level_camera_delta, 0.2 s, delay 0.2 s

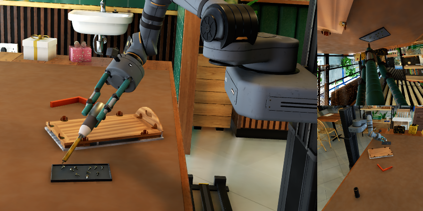R -147 408 1271, -41 56 -72, 85 52 -8, 37. Base. Camera 528, 2 28 96, 100 -6 0

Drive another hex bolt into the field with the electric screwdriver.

R493443520531491494483
